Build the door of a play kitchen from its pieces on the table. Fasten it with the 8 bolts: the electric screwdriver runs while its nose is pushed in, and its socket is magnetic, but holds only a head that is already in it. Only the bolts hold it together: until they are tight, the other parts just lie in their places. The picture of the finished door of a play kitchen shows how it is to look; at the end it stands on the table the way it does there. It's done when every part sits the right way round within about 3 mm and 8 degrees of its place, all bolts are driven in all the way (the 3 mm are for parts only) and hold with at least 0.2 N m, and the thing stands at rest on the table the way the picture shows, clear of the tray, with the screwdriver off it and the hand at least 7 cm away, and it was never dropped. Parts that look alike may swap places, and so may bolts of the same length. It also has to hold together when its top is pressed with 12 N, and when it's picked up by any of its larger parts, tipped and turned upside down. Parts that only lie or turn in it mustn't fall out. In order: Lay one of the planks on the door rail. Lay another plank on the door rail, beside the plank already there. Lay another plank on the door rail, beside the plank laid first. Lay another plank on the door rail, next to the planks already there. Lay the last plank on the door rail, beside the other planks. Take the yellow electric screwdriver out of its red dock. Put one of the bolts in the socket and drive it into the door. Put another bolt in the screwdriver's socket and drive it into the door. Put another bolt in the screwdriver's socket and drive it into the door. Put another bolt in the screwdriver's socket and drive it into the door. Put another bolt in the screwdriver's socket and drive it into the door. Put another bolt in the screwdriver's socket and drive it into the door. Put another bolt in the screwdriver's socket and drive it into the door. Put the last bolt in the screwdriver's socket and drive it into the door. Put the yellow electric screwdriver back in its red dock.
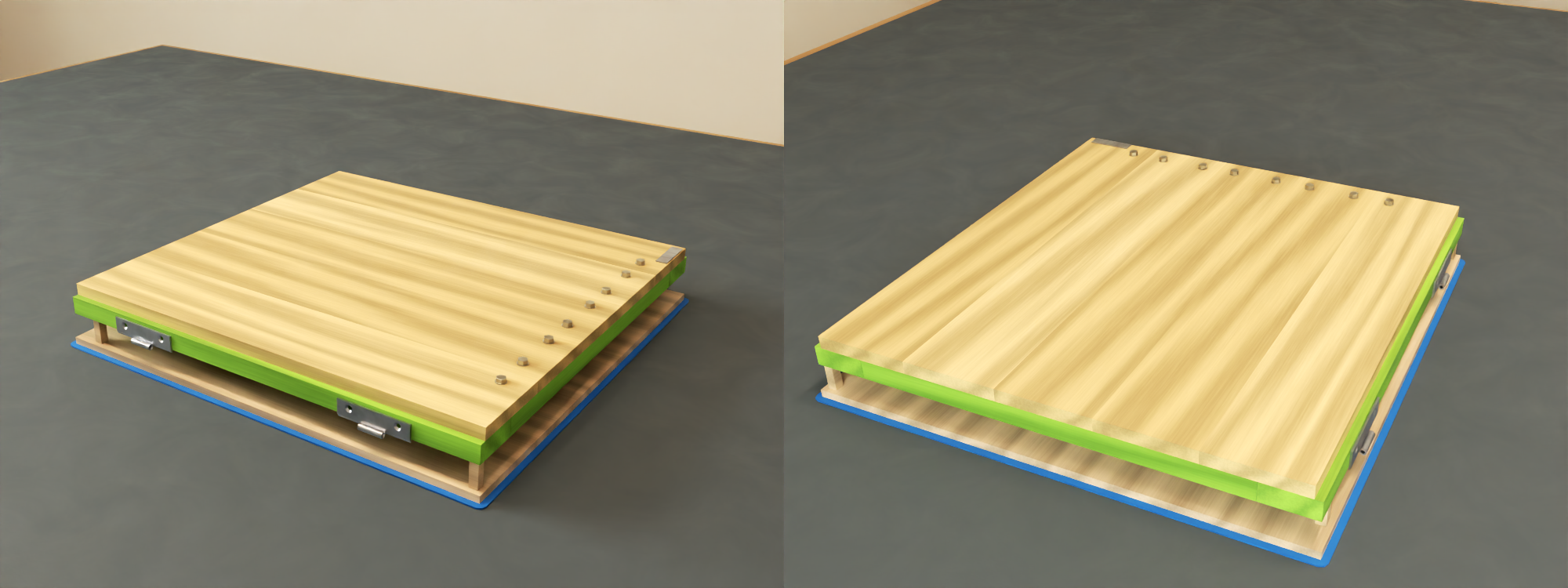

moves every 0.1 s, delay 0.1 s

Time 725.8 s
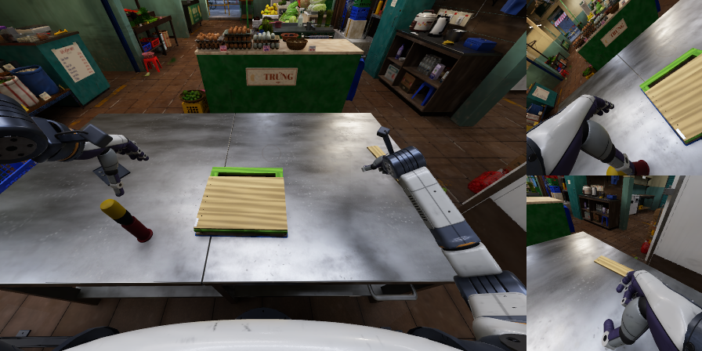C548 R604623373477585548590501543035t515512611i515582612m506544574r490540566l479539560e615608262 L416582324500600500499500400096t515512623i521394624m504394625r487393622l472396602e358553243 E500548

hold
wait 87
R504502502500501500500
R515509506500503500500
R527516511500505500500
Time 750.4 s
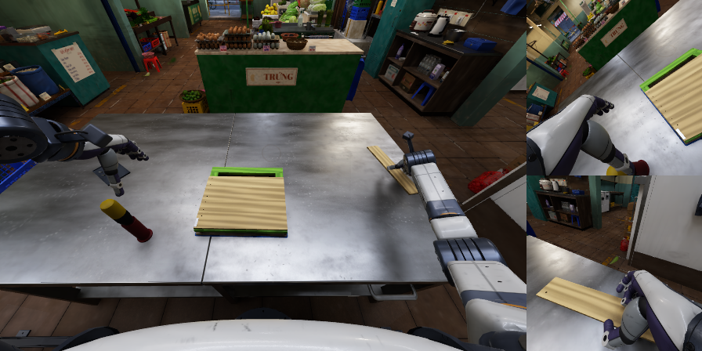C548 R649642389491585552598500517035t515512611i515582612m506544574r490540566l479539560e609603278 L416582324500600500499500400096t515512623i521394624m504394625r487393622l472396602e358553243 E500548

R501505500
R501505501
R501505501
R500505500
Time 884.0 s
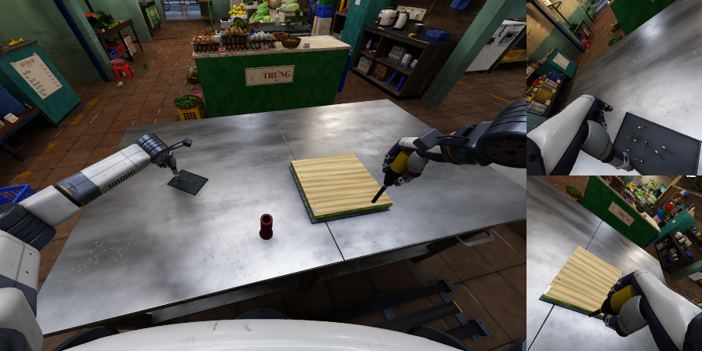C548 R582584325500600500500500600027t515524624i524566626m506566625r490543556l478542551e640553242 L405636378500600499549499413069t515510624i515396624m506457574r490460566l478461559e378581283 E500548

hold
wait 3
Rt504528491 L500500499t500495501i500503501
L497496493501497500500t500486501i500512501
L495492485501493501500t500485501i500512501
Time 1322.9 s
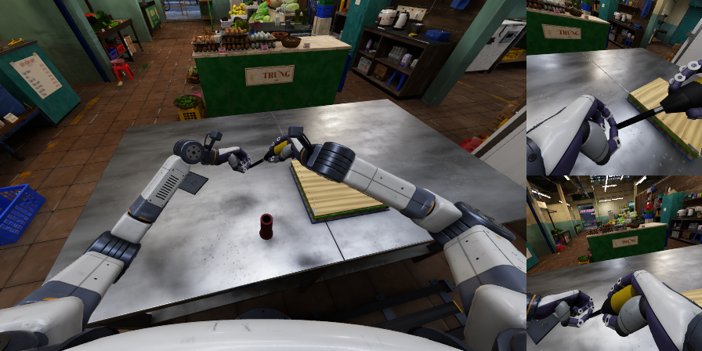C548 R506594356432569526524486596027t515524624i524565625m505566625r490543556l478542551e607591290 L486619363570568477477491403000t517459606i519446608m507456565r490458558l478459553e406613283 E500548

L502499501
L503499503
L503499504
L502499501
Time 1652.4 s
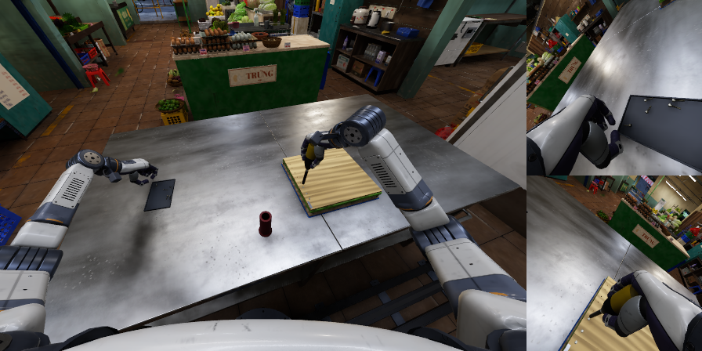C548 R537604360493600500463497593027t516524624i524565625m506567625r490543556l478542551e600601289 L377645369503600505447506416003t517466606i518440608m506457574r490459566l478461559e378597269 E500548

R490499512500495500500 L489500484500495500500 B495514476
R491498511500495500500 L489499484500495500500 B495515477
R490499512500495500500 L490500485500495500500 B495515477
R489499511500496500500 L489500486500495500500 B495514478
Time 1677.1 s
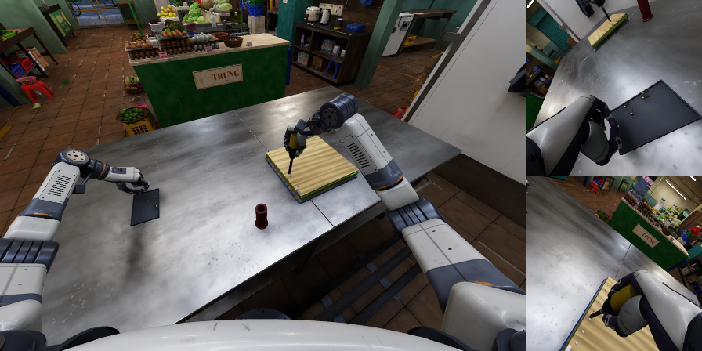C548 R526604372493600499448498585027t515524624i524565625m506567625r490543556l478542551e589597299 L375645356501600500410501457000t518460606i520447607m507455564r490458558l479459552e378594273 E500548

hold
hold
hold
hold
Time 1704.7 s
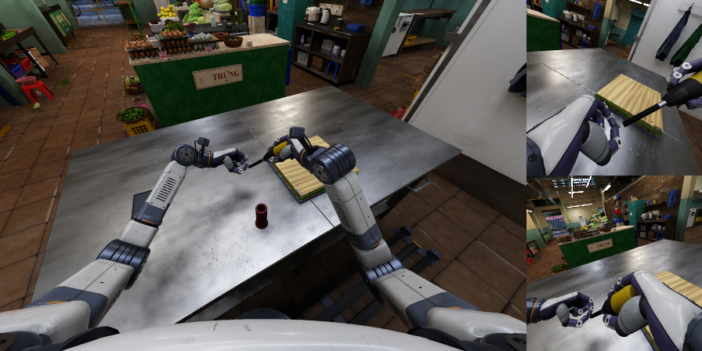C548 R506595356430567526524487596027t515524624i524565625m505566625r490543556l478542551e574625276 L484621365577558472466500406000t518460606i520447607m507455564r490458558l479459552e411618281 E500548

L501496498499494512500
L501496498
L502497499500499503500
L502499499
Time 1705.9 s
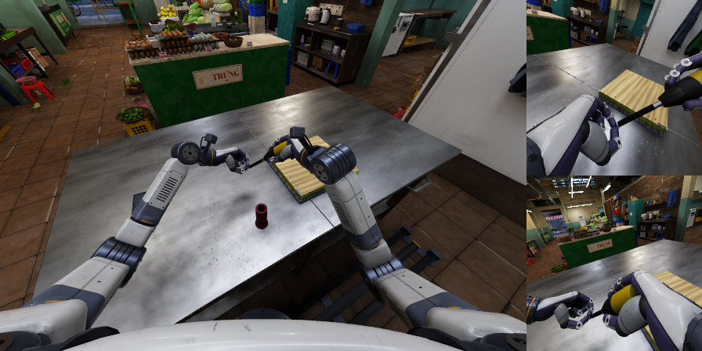C548 R506595356430567526524487596027t515524624i524565625m505566625r490543556l478542551e574625277 L485619363570567476471496404000t518460606i520447607m507455564r490458558l479459552e410616282 E500548

L504499503
L502498500
Rt503529490 L500498497
L500499495
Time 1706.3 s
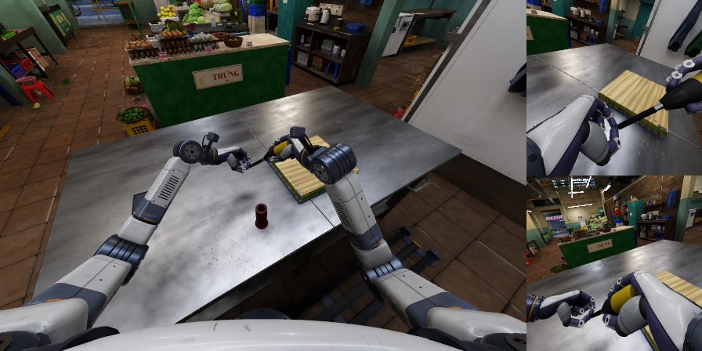C548 R506594356430567526524487596027t516524624i524565625m505566625r490543556l478542551e574625277 L486619364570567476471495404000t517460606i520447608m507455564r490458558l479459552e410616283 E500548

L500499496
L501499499
L503499501
L504499503
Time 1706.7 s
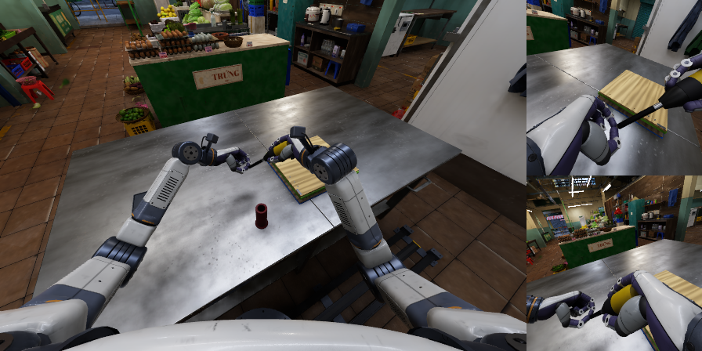C548 R506594356430567526523487596027t515524624i523565625m505566625r490543556l478542551e574625277 L486619363570567476471495404000t517460606i519447608m507455564r490458558l479459552e410616282 E500548

L503499503
L502499500
L501499497
L500498495
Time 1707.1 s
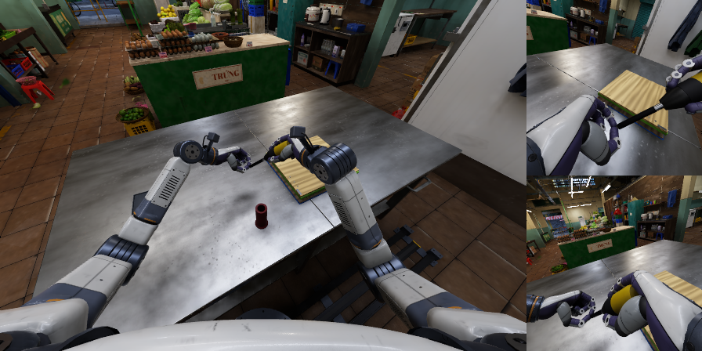C548 R506594356430567526524487596027t515524624i523565625m505566625r490543556l478542551e574625277 L486619364570567476471495404000t517460606i519447608m507455564r490458558l479459552e410616283 E500548

L499498495
L500498496t501498499
Rm501487495
hold
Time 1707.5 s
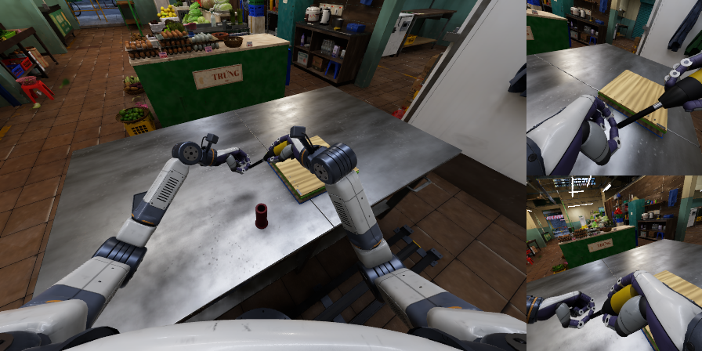C548 R506594356430567526523487596027t515524624i523565625m505566625r490543556l478542551e575625277 L485619363570567476472495404000t517460606i519447608m507455564r490458558l479459552e410616282 E500548

L501499499
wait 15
Ri498489497
Lt502498499
hold
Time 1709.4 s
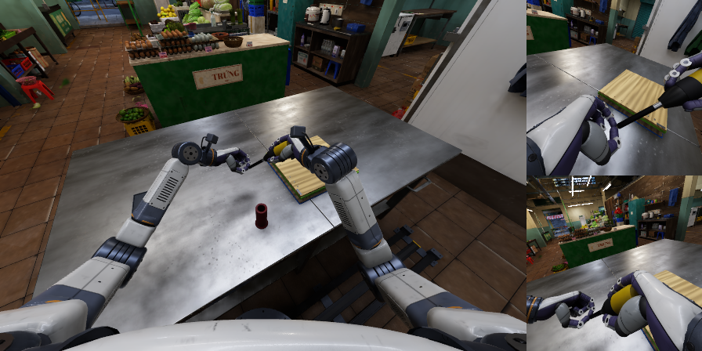C548 R506594356430567525523488596027t515523624i523565625m506566625r490543556l478542551e575625277 L485619363570567476472495404000t517460606i519447608m507455564r490458558l479459552e410616282 E500548

hold
hold
hold
hold
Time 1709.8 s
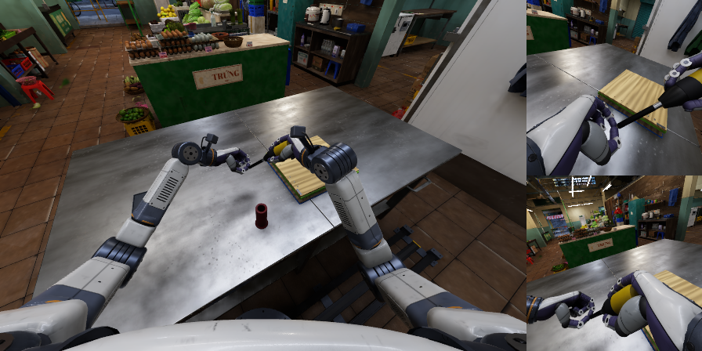C548 R506594356430567525523488596027t515523624i523565625m506566625r490543556l478542551e575625277 L485619363570567476472495404000t518460606i519447608m507455564r490458558l479459552e410616282 E500548

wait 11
Lt502496498i501506496
L502499501t502493496i501509494
L504498502t502491495i502510493
Rm499487495 L505496501i500511493m500500499r499499499l500499499
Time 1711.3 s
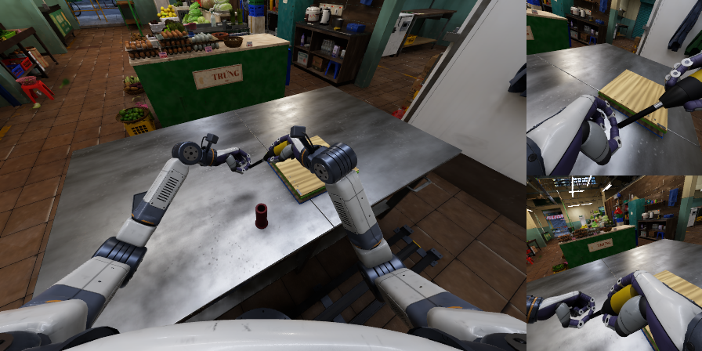C548 R506594356430567526523487596027t515524624i523565625m506566625r490543556l478542551e575625277 L486619363570567476472495404000t518460606i522448607m507455564r490458558l479459552e410616282 E500548

L505495499t502490495
L505495498500499501500i502510493r500499499
L504495498500499503500
L504496498499498504500r500500499
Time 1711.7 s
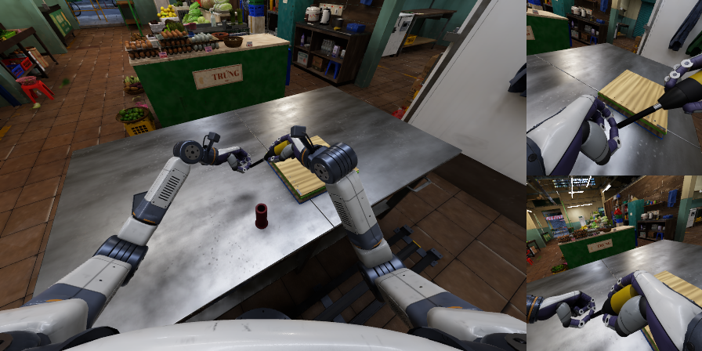C548 R506594356430567526524487596027t515524624i523565625m505566625r490543556l478542551e575625277 L487618363569568476473494404000t517459606i519447608m507455563r490457557l478458551e410616283 E500548

L503498499499498504500
L503498499500499501500
L502498499501501498500
L502498499501503496500
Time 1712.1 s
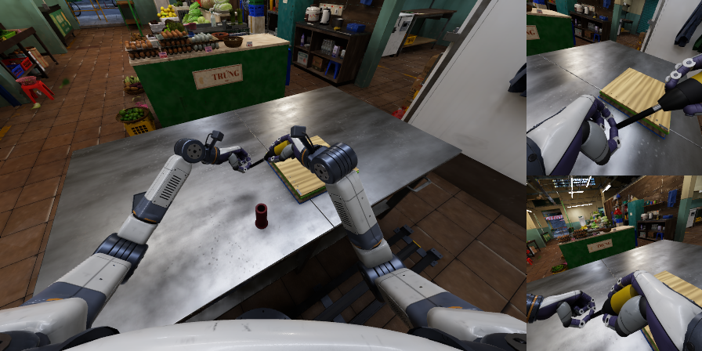C548 R506594356430567526524487596027t515524624i523565625m505566625r490543556l478542551e575625277 L487618363568569477474493404000t517459606i519447608m507455563r490457556l478458551e410615283 E500548

L502498499501503496500
L502498499501502497500
hold
hold
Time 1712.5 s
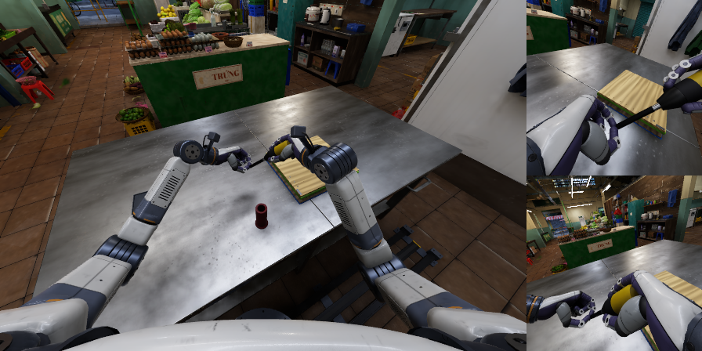C548 R506594356430567526524487596027t515524624i523565625m505566625r490543556l478542551e575625277 L487618363570567476471495404000t517459606i519447608m507455563r490457556l478458551e410616283 E500548

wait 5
L503497499
L504496498
Lt504491495
Ri499489497 L504496498500499501500
L504495498500498503500
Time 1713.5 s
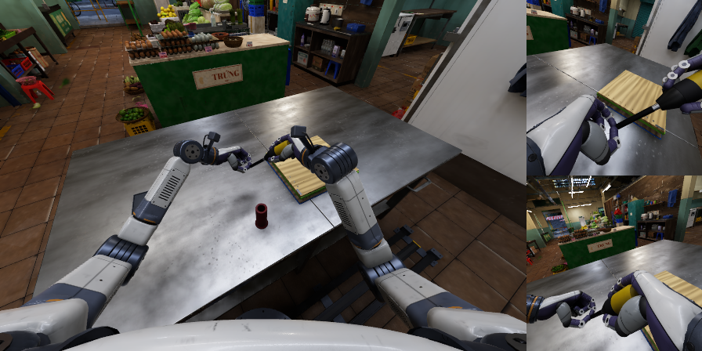C548 R506594356430566526524487596027t515524624i523565625m505566625r490543556l478542551e575625277 L487618363570567476472495404000t517459606i519447608m507455563r490457556l478458551e410616283 E500548

L503495499499497505500
L503496499t504492496
hold
L503497499501502498500
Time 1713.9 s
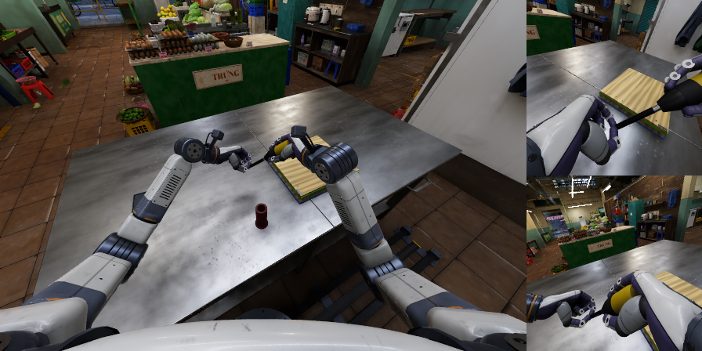C548 R506594356430566526524487596027t515524624i524565625m505566625r490543556l478542551e575625277 L487618363568570477475492403000t517459606i519447608m507455563r490457556l478458551e410615284 E500548

L504497499502504495500t504493496i502509493
L504498499502503494500t504494497i502508494
Lt504495498m500500501r500500501
Ll501501501
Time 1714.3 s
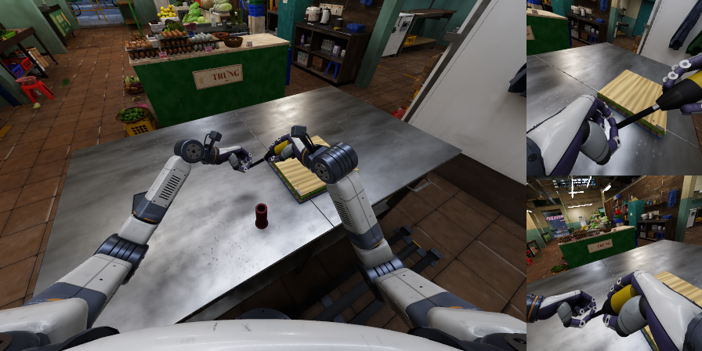C548 R506594356430567526524487596027t515524624i524565625m505566625r490543556l478542551e575625277 L487618363570567476472495404000t518459606i521447608m507455563r490457556l478458551e411616283 E500548

Lt502494497i500509493
Lt502493497
Li500510493
Lt502492496
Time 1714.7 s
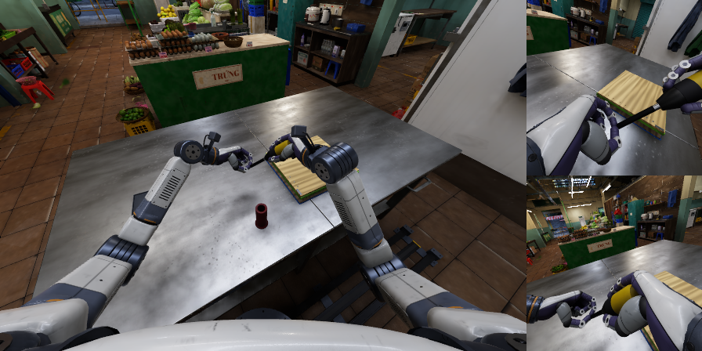C548 R506594356430567526524487596027t515524624i524565625m505566625r490543556l478542551e575625277 L487618363571567476472495404000t519459606i521447608m507455564r490457557l479459552e411616283 E500548

Lt502493497
Ll500499499
L502497499t503495498i501508494m500500499r500500499
L501498499t502496498i500506495
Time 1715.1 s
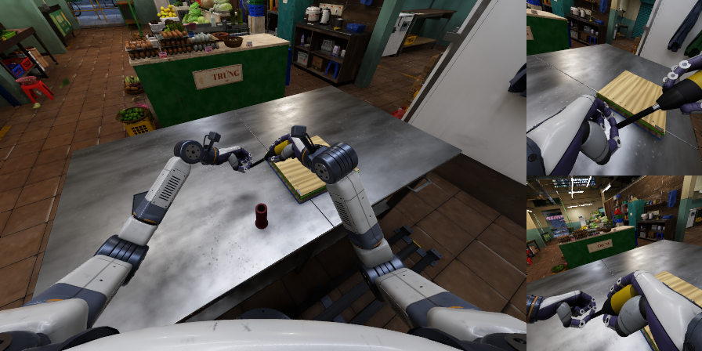C548 R506594356430567526524487596027t515524624i524565625m505566625r490543556l478542551e575625277 L487618363571567476472495404000t518459606i520447608m507455564r490457557l479458552e411616283 E500548

L501499499t502497499i500505497
Lt501498499i500504497
L501500500i501503498m500500501l500501501
L500501500t502499500m500500502r500500501
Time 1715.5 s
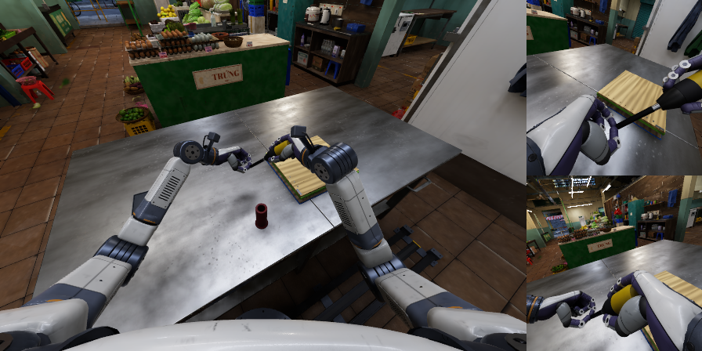C548 R506594356430567526524487596027t515524624i524565625m505566625r490543556l478542551e575625277 L487618363571566476472495404000t517459606i519446608m507455563r490457556l478458551e410616283 E500548

L498502500m500500503r500501502l500501502
L497503501t501500500m500501503r500501503l501501502
L496504502i500502499l501501502
Rt504530490 L495506503m500500502r500500502l501500502
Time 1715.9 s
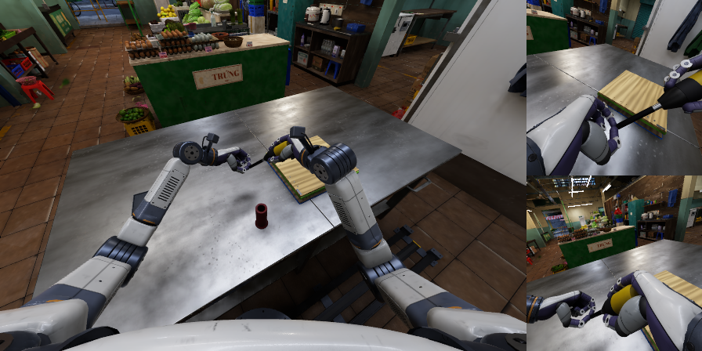C548 R506595356430567526524487596027t515524624i524565625m505566625r490543556l478542551e574625277 L486619363571566476471496404000t518459606i519446608m507456566r490458558l478459553e410616282 E500548

R500499500 L493507502m500500502
L493507502r500501502l500500501
L496505501m500500502l500501501
hold
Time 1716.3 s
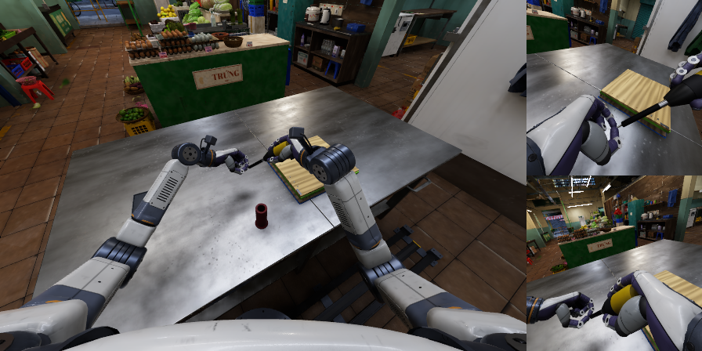C548 R505595356430567526524487596027t515524624i524565625m505566625r490543556l478542551e574625277 L484622364571566476471496404000t518460606i519447607m507456568r490459561l479460555e410616282 E500548

hold
hold
hold
Ll500500501
hold
hold
hold
hold
hold
hold
Rt503530490
hold
hold
hold
hold
hold
hold
Ri498488497
hold
Ri498488496
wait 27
Rt502530490
hold
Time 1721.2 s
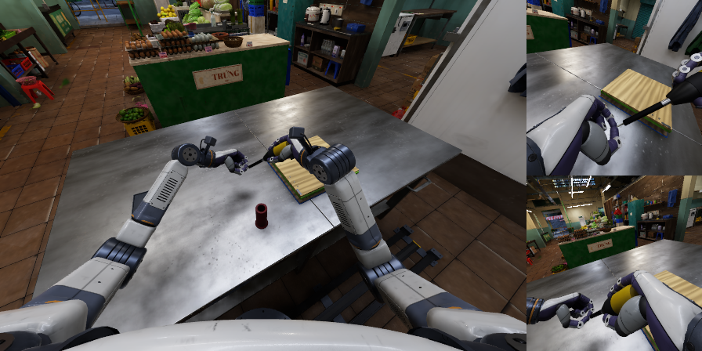C548 R505595356430567526524487596027t515524624i524565625m505566625r490543556l478542551e574625277 L483622364571566476471496404000t518459606i519448607m507456570r490459562l478461557e410617281 E500548

hold
hold
hold
hold
Rt503530490
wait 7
Rt504530490
R501498499 L497500500
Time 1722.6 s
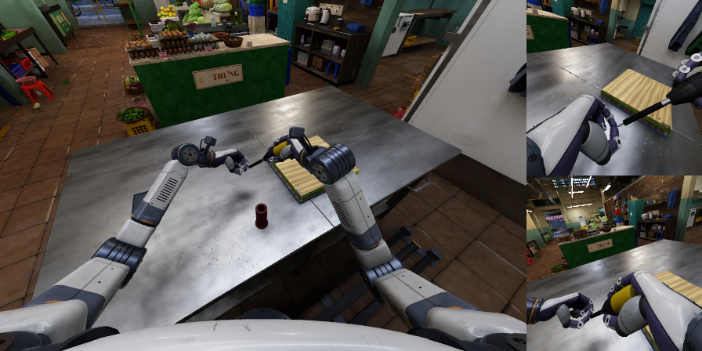C548 R505595356430567526524487596027t515524624i524565625m505566625r490543556l478542551e574625277 L483622364571566476471496404000t518459606i519448607m507456570r490459562l478461557e410617281 E500548

R504495498 L484502502500499501500t500501500i500498500m500500502r500500501
R508492499499500498500 L469505502500498502500t499505500i499494500r500500502l500500502
R509493503498500495500 L458506498501496505500t500506501i499493501m500500502
R509496508498500492500 L451507494502494509500i499494501m499500502r500500502
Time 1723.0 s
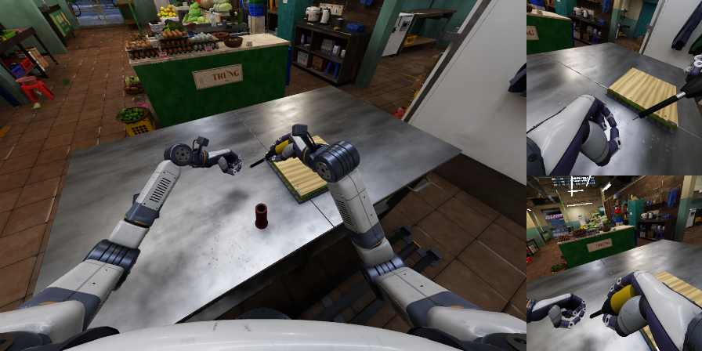C548 R508593356431568526524488596027t515524624i524565625m505566625r490543556l478542551e575624277 L475624365570568478474495404000t518462606i519444607m507456571r490459563l478461558e406616280 E500548

R509500510497500490500 L448508492502492511500t500503500r500500502l501500501
R509501511496500490500 L447508492502492511500m500500502r500500502
R508502511496500490500 L449508492502492511500l500500501
R508502511496500490500 L449508492501492511500
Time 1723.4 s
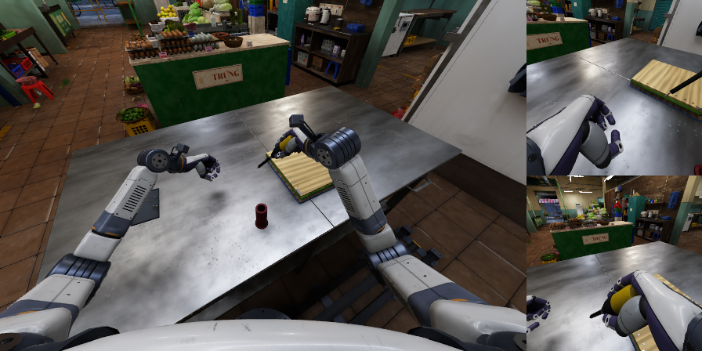C548 R512594361443579522522489597027t515524624i524565625m505566625r490543556l478542551e577618286 L450628362559580488487495401003t518466606i518440608m506456574r490459566l479461559e391612269 E500548

R507502511496500490500 L449508492501492511500
R507501511497500490500 L449507491502491511500
R507500511497500490500 L449507491502491511500
R507500511497500490500 L450506491501492511500
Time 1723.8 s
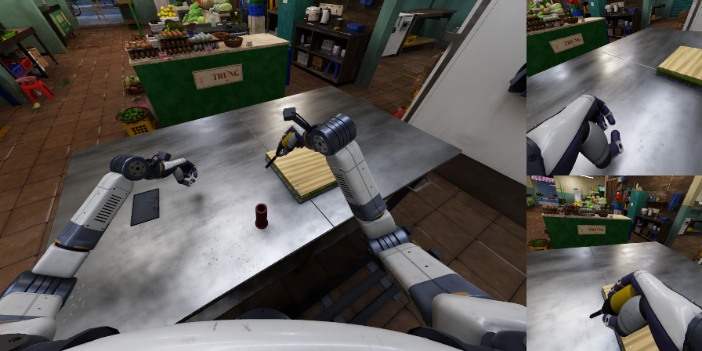C548 R516596366455587517520491598027t515524624i524565625m505566625r490543556l478542551e578612292 L428632359547588497500497400003t518466606i518440608m506456574r490459566l478461560e381608259 E500548

R507499512496500490500 L450504492500492512500
R507499512496500489500t503530490 L450501492499492512500
R506499511496500489500 L450500492499492511500
R507499510497500490500 L450499492499492511500
